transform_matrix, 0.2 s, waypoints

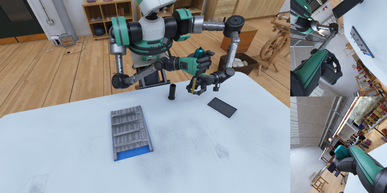R 525 134 399, 6 99 13, 97 -9 21, 0, tips 36 64 103, 20 37 72, 5 36 72, -9 31 70, -21 28 68. L 528 80 207, 67 -74 -11, 74 67 1, 0, tips 19 -41 106, 20 -51 107, 7 -44 64, -10 -43 57, -22 -42 51. Base. Camera 958 -240 694, -69 13 -71, 23 97 -5
right matrix: -0.216 0.974 0.065 0.525 -0.117 -0.092 0.989 0.134 0.969 0.206 0.134 0.399; gripper: 0.000; thumb: 0.036 0.064 0.103; index: 0.020 0.037 0.072; middle: 0.005 0.036 0.072; ring: -0.009 0.031 0.070; little: -0.021 0.028 0.068
left matrix: -0.070 0.743 0.665 0.528 0.086 0.669 -0.738 0.080 -0.994 0.006 -0.111 0.207; gripper: 0.000; thumb: 0.019 -0.041 0.106; index: 0.020 -0.051 0.107; middle: 0.007 -0.044 0.064; ring: -0.010 -0.043 0.057; little: -0.022 -0.042 0.051
base: 0.000 0.000 0.000

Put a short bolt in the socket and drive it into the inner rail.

right matrix: -0.209 0.976 0.068 0.525 -0.114 -0.093 0.989 0.134 0.971 0.199 0.131 0.399; thumb: 0.034 0.075 0.096; index: 0.020 0.043 0.052; middle: 0.004 0.043 0.050; ring: -0.011 0.041 0.046; little: -0.022 0.038 0.045
left matrix: -0.062 0.847 0.528 0.526 0.117 0.532 -0.839 0.076 -0.991 0.010 -0.132 0.207; thumb: 0.019 -0.047 0.103; index: 0.020 -0.047 0.105; middle: 0.007 -0.044 0.063; ring: -0.010 -0.043 0.056; little: -0.022 -0.042 0.052
